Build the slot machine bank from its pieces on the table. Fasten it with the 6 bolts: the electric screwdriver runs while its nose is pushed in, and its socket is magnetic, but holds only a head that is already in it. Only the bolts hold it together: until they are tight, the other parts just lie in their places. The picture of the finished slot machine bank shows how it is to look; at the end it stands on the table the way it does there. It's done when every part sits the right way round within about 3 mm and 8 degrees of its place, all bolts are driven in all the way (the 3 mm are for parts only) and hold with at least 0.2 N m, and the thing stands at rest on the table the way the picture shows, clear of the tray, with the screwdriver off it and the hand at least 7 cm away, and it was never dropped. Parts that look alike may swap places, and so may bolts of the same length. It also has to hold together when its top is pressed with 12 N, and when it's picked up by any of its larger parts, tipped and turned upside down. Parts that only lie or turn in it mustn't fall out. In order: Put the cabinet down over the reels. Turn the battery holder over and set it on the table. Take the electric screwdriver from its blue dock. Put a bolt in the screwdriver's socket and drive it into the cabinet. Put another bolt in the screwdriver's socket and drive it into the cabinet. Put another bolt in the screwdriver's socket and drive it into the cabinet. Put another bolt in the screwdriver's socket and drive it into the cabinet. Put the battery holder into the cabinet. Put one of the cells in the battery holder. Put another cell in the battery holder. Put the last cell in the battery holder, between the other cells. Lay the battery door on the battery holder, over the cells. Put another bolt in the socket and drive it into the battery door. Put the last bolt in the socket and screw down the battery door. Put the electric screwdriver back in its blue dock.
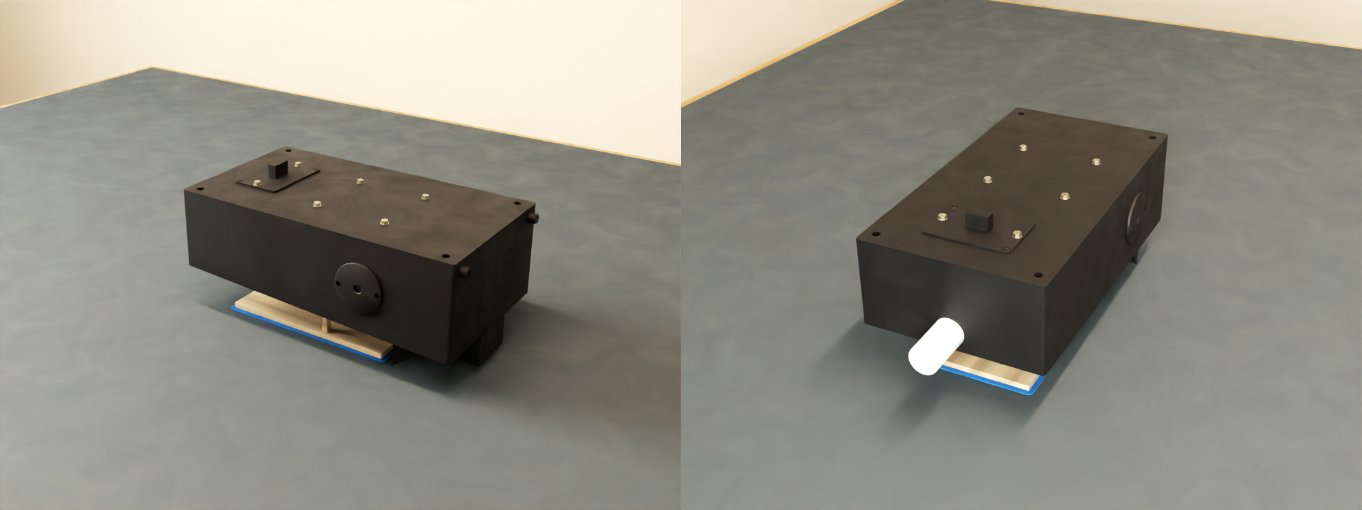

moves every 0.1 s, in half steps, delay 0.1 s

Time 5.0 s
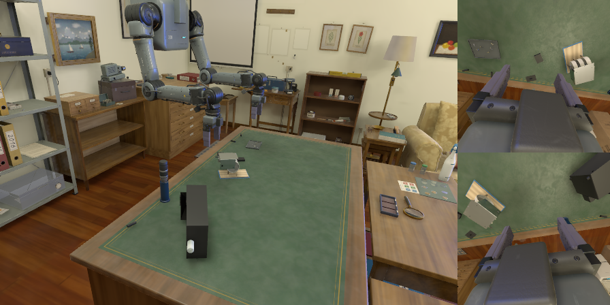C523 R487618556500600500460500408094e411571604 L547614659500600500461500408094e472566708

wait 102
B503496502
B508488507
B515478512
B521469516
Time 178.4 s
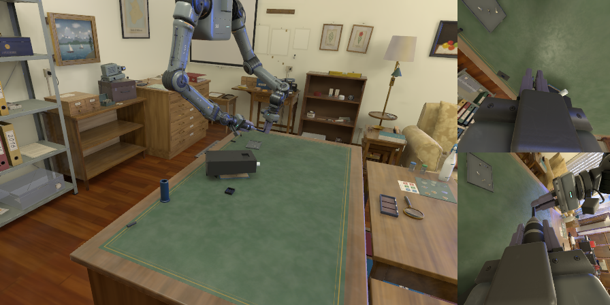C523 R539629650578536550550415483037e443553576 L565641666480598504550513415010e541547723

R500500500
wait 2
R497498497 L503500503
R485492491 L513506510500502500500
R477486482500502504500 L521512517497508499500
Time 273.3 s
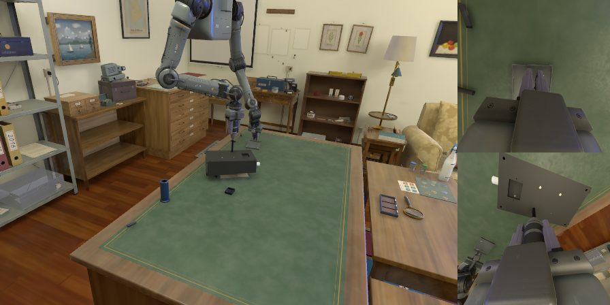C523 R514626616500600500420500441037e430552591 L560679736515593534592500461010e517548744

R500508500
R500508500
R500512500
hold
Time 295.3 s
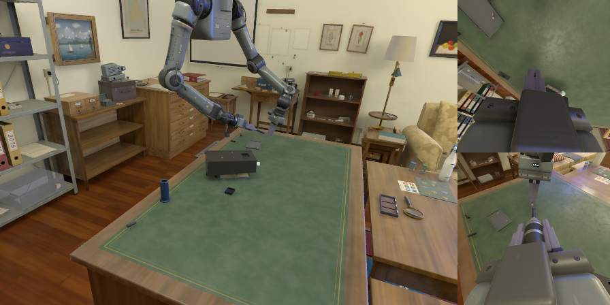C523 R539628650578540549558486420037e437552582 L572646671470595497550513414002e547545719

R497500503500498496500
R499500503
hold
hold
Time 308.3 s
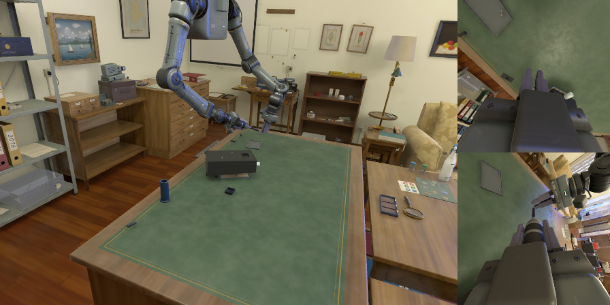C523 R528627654576539552553416485037e436551575 L561644675477597502550513414010e538546727

B464511500
B477507500
R505496496499500498500
hold
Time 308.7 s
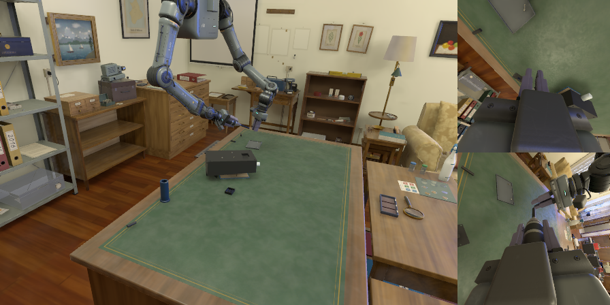C523 R516627664576539552553416485037e423551586 L549645685477597502550513414010e525546738

R505498496
hold
hold
hold
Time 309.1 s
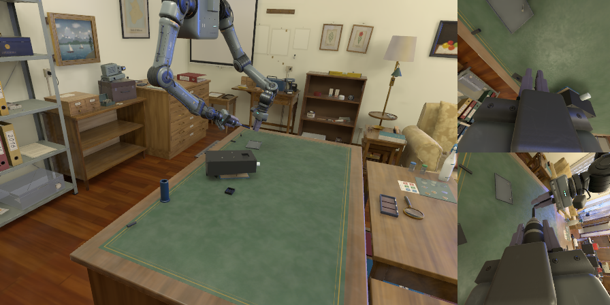C523 R517627663576539552552416485037e424551585 L550644684477597502550513414010e525546737

hold
hold
hold
hold
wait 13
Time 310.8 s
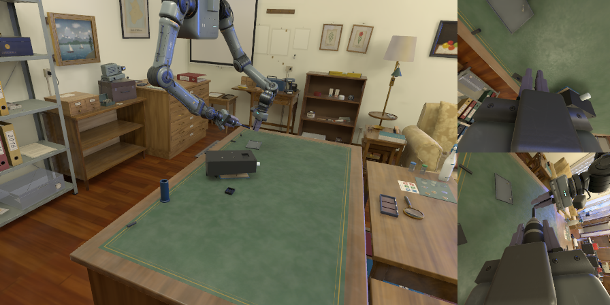C523 R517627663576539552552416485037e424551585 L550644684477597502550513414010e525546737

hold
hold
hold
hold
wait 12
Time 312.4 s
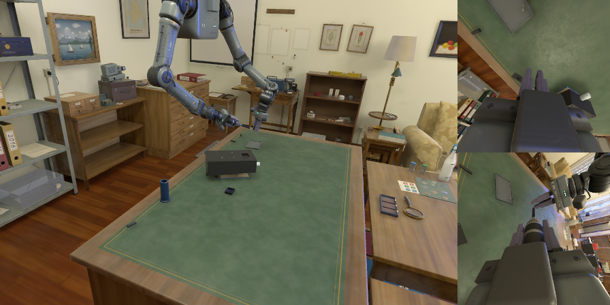C523 R517627663576539552552416485037e424551585 L550644684477597502550513414010e525546737

hold
hold
hold
hold
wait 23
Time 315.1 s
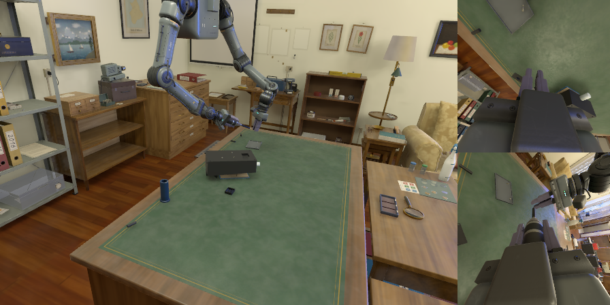C523 R517627663576539552552416485037e424551585 L550644684477597502550513414010e525546737

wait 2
R499496492499504507500 L509490505498506494500
R496492480500510520500 L522474515494516487500
R493488464500516535500 L536456528491528478500
R491484449500524546500 L549438538487540469500
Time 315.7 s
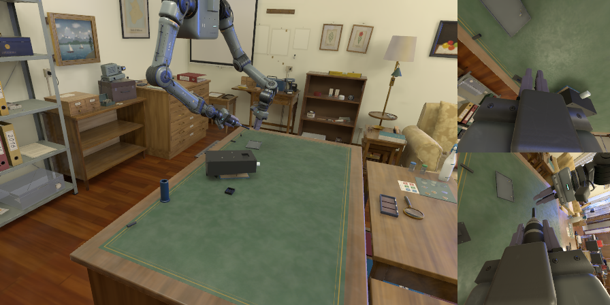C523 R516626661575544549558420484037e422550584 L553642686482598501545509411010e525546742

R488482442498530551500 L555428542486548462500
R484482442499534553500 L555426542490550461500
R481480436498538551500 L557424541493548459500
R477480431497540549500 L559420540494548457500
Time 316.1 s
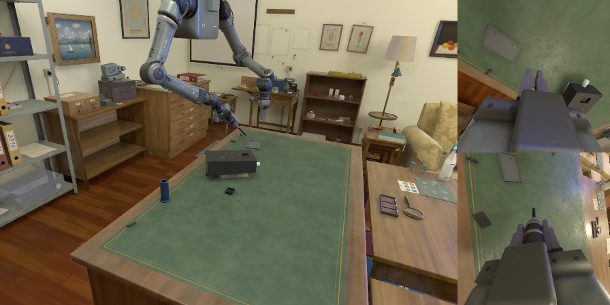C523 R513623649561571533579447468037e417546578 L564627694508599493512492401010e524537764

R471478428497540549500 L554420540499546457500
R468478425497542549500 L552424539503544457500
R468480425496540545500 L543442529503534466500
R469482433493536540500 L526466519502520480500
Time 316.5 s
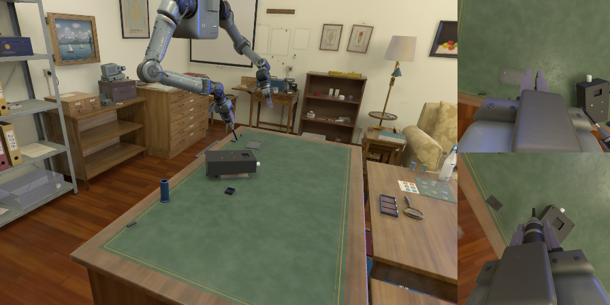C523 R507618634537591516580477444037e413545578 L577609703536592484474494404010e525519784

R470486435492534536500 L516480511502510488500
R464500433492532536500 L509486507501506491500
R462514438491530534500 L507490506501504493500
R473522462494520522500 L503496503
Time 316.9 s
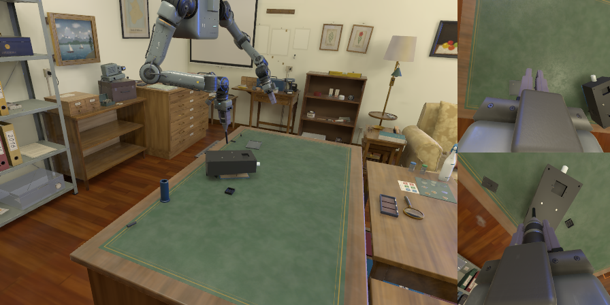C523 R500615619513599505566495425037e410551604 L581603706545587481463498407010e525513788

R492526486 L504498500499502498500
R499522498499500503500
R501512502
R502506504
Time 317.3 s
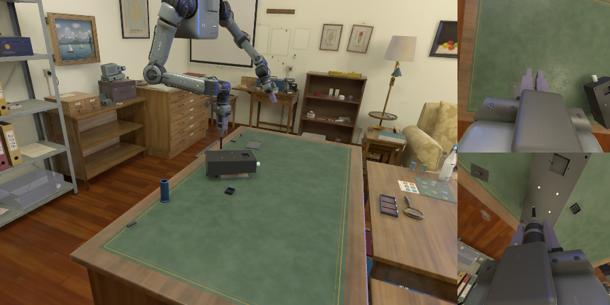C523 R497620614503600501560499420037e412552608 L582603707546587480461499408010e525512789

R501502502
R500500500
hold
hold
hold
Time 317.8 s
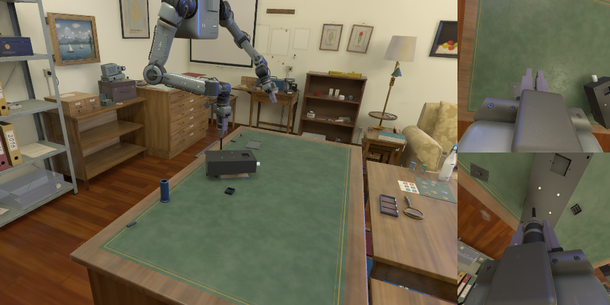C523 R497621614503600501560500420037e413552607 L582603707546587480461499408010e525512789

hold
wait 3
R500504500
R497510499
R497508499
